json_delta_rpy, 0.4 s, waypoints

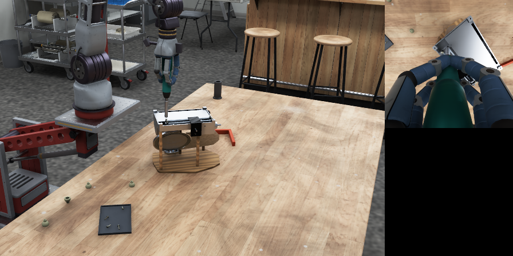R 702 -130 338, -1 0 -100, 0 100 0, 0, tips 20 -4 144, 18 7 145, -18 5 145, -18 -8 145. Base. Camera 1390 -1491 825, -36 84 -40, 91 41 2

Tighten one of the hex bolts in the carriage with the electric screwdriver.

{"arm": {"position": {"x": 7.3, "y": 4.1, "z": 16.4}, "rotation": {"roll": 0.0, "pitch": 0.0, "yaw": 1.0}, "thumb": {"thumb_x": -2.1, "thumb_y": 17.8, "thumb_z": -10.9}, "index": {"index_x": 0.0, "index_y": -30.9, "index_z": -20.8}, "middle": {"middle_x": 0.0, "middle_y": -30.3, "middle_z": -21.7}, "ring": {"ring_x": 0.0, "ring_y": 31.9, "ring_z": -20.6}}, "base": {"forward": 0.0, "left": 0.2, "turn_left": 0.0}}
